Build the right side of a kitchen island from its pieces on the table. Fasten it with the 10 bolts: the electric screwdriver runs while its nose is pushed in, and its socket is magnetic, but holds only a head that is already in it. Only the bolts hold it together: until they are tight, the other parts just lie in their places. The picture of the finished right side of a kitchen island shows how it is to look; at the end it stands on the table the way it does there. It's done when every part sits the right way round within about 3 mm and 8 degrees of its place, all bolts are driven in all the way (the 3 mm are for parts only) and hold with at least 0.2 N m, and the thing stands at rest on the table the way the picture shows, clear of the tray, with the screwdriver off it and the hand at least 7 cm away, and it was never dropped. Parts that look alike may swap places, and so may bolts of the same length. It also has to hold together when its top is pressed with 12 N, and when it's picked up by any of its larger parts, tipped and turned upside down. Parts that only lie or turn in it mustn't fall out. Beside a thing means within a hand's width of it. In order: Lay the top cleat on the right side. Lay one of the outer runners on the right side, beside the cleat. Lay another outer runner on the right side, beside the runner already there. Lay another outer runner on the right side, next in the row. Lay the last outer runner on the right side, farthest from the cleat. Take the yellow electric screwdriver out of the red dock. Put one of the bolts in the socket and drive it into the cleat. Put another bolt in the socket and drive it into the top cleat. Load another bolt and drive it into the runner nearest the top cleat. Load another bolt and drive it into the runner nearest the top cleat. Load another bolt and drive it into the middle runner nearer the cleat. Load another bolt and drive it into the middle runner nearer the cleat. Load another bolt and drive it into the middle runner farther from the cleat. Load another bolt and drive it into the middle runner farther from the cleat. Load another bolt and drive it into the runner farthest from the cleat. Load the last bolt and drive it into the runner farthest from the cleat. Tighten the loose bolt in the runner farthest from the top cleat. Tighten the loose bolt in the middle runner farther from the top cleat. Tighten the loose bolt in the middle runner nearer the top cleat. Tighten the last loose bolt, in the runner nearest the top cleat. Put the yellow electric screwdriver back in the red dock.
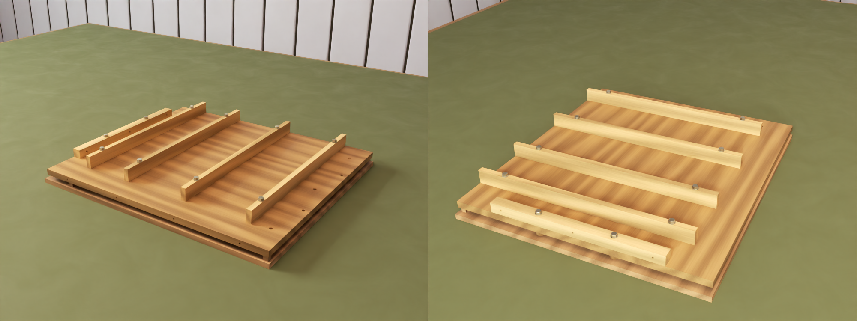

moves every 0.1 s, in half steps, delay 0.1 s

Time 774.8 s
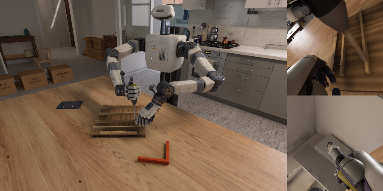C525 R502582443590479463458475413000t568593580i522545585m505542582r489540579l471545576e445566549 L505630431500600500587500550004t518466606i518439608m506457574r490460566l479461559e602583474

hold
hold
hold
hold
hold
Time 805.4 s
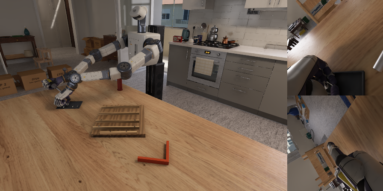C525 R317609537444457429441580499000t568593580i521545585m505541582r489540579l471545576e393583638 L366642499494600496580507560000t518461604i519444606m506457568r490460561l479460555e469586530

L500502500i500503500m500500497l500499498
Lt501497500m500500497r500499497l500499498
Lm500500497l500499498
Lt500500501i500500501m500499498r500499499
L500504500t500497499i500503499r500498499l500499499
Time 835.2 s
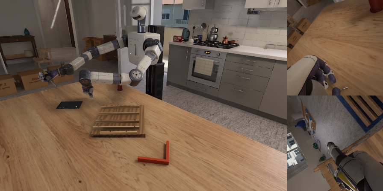C525 R301599556435457437441580506000t568593580i521545585m505541582r489540579l471545576e385578650 L409634520501600499542499409003t518466607i518440608m507456571r490459562l478461555e492598521

L500502500501380503500m499500502r500500502
L500500500501380503500m499500502r500500502
L501498503501382503500r500500502l501500502
L501500503500380500500m500500501r500500502
L499500502500380500500
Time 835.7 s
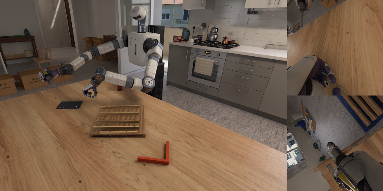C525 R301599556435457437441580506000t568593580i521545585m505541582r489540579l471545576e385578650 L410635520501600500599499486003t518466607i518440608m506457574r490460565l479461559e510610522

L497500501499382502500l500500501
L499500502499382502500
L500500500498380499500
L500500500499380497500
L500500500499380497500
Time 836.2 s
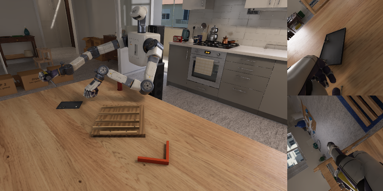C525 R301599556435457437441580506000t568593580i521545585m505541582r489540579l471545576e385578650 L410634520499600501568500574003t518466607i518440608m506457574r490459566l479461560e504618533

L499500502499380497500
L503498503499386497500
L518494508499424497500
L535490514499466497500e488512530
L544488514e509532546
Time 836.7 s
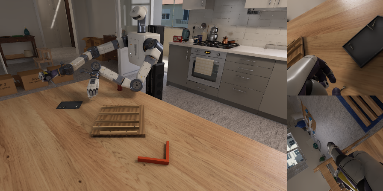C525 R301599556435457437441580506000t568593580i521545585m505541582r489540579l471545576e385578650 L412633521499600500501500600003t518466607i518440608m506457574r490459566l479461560e489620546

L541488512e506536562
L525494507499500497500
L509498504
hold
hold
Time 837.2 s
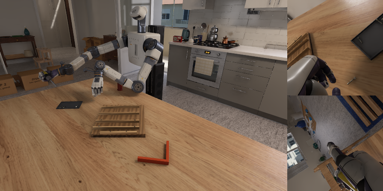C525 R301599556435457437441580506000t568593580i521545585m505541582r489540579l471545576e385578650 L418632522500600500501500600003t518466607i518440608m506457574r490459566l479461560e490625553

hold
hold
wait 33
R505500498 L500500500
R521506492497500497500 L493506497500496500500
R542516484496498494500 L483514494500492500500
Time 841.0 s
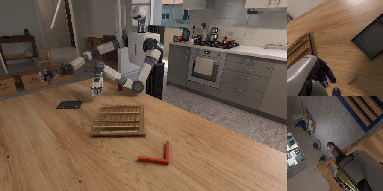C525 R302599555435457437441580506000t568593580i521545585m505541582r489540579l471545576e385579650 L418632522500600500501500600003t518466607i518440608m506457574r490459566l479461560e490625553

R565526475493496490500 L475522493500490500500
R581534467492496488500 L473528492500490500500
R595538462491496487500 L477532492500492500500
R600536460491496487500 L483532494500494500500
R596534463491496487500 L493526497
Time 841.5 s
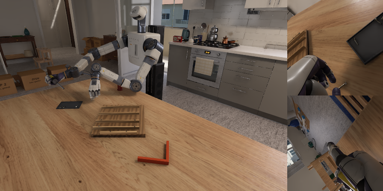C525 R319607549434458438447585500000t568593580i521545585m505541582r489540579l471545576e387584650 L412638520500600500494500600003t518466607i518440608m506457574r490459566l479461560e486624556

R595532462491494487500 L496520500499498502500
R592532463491496487500
R586528467490496489500 L500504500
R569522475493496490500
R545514483494498493500
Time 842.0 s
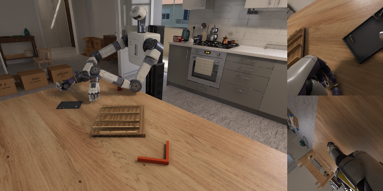C525 R341615540432460439456589491000t568593580i521544585m505541582r489540579l471545576e392591646 L411642520500600500492500600003t518466607i518440608m506457574r490459566l479461560e486624556

R524506491
hold
R500498500
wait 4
L500502500
L500504500
hold
L502504501
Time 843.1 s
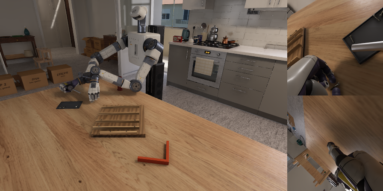C525 R345616539432460439457590489000t568593580i521544585m505541582r489540579l471545576e393592646 L411642520499600500492500600003t518466606i518440607m506457574r490459566l479461560e486624557

Lt499499500i500502501
Lt500499499i500501500
Lt500496498i501504498m500500498r500500498l500500498
Lt501494497i501506497m500500497r500500497
Lm500500497r500500497l501500497
L499502502m500500497r500500497l501499497
Li500501500m500500497r500500497
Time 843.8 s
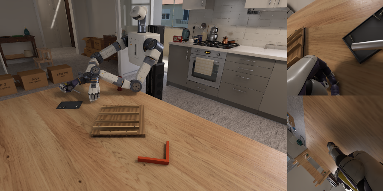C525 R345616539432460439457590489000t568593580i521544585m505541582r489540579l471545576e393592646 L411642520500600500492500600000t518460604i519445605m506457570r490459563l479461556e487624557

L499502502t500499500m500500497r500500497l500500498
Li500502500m500500497r500500497l500500498
Lt500498500m500500497l500500498
Lt500499501i500501501m500500497r500499497l500499498
Lt500500501
